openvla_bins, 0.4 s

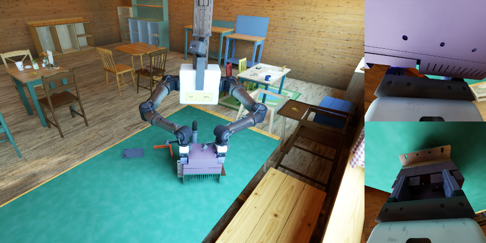R 7 213 1301, -1 85 53, -4 -53 85, 71. L 224 210 1310, 0 85 53, -4 -53 85, 71. Base. Camera 1024, 0 -85 -53

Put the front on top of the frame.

127 132 131 128 128 128 166 127 132 130 128 127 129 166 128 128 128
